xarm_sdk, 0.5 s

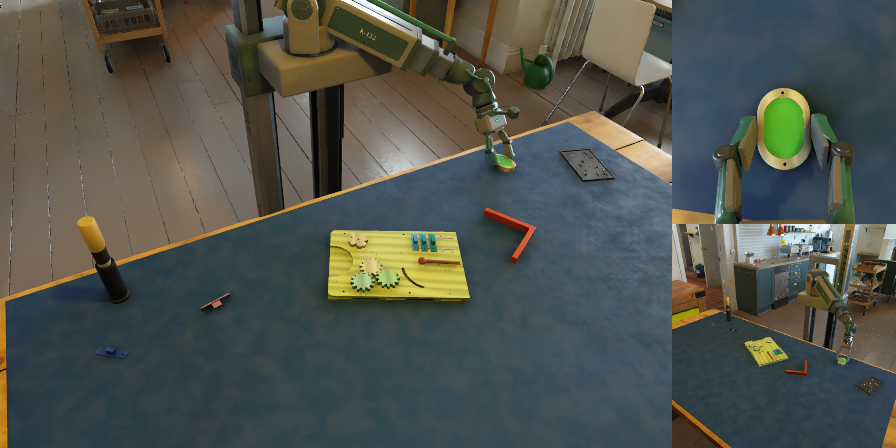R 445 430 21, 59 9 -80, 16 -99 0, 52. Base. Camera 1321 -543 872, -66 32 -67, 44 90 0
arm.set_servo_cartesian([445.4, 430.3, 20.9, -179.9, -37.0, 8.9])
arm.set_gripper_position(458)
base.move(0.0, 0.0, 0.0)

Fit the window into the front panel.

arm.set_servo_cartesian([445.5, 429.9, 30.6, -179.9, -37.0, 8.9])
arm.set_gripper_position(412)
base.move(0.0, 0.2, 0.0)
